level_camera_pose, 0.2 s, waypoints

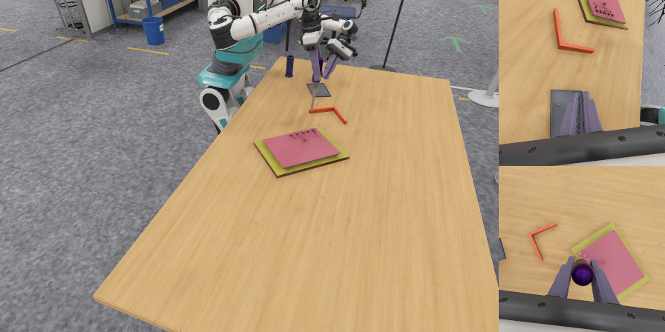R 262 517 1150, 25 97 -8, -34 1 -94, 32. L 381 685 1513, -45 73 -51, -80 -58 -13, 8. Base. Camera 783, 0 64 76, 100 0 0
R565629537525597492466501406032 L595671628455573449420442487008 B500500500

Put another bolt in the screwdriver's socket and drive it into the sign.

R563630533524597492466500406000 L595672629458577452413451498009
